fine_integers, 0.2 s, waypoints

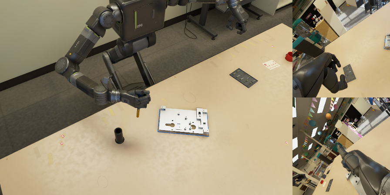R 485 -239 260, 0 100 0, 100 0 0, 0, tips 67 94 79, 22 51 85, 5 46 83, -12 43 80, -30 54 81. L 441 330 330, 0 0 -100, -98 -18 1, 14, tips 17 -26 106, 17 -68 108, 7 -43 74, -10 -40 66, -22 -39 59. Base. Camera 1073 -637 1057, -54 35 -77, 54 84 0
48462,-23869,25994,-12113,-12063,-12078,0,6698,9426,7912,2191,5064,8539,490,4580,8307,-1166,4282,8043,-2956,5404,8109,44056,32986,33023,24054,-20145,-48,1425,1715,-2617,10642,1731,-6754,10763,660,-4329,7417,-961,-4045,6602,-2172,-3940,5920,0,0,0

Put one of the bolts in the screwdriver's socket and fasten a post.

48398,-23756,26063,-12140,-12080,-12039,0,6434,9562,8000,2192,4876,8145,490,4480,7806,-1169,4245,7698,-2956,5340,8031,43995,33101,33014,24054,-20159,-36,1431,1710,-2633,10640,1733,-6758,10759,662,-4321,7342,-962,-4046,6614,-2148,-3926,5850,3,4472,1
